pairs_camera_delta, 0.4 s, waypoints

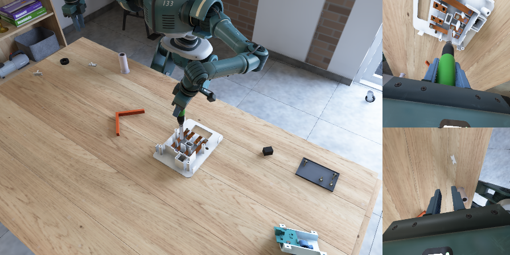R -522 -474 1437, 1 66 75, 34 -70 62, 24. L -47 -65 1140, -30 52 80, -44 67 -60, 34. Base. Camera 1027, 0 -66 -75

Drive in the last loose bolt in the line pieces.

R: position x=+0 y=+0 z=+1 | L: position x=+16 y=-53 z=+19 rotation rx=+0.1 ry=+0.0 rz=+0.0 grip=-34 | base forward=+0 left=+0 turn_left=+0.0
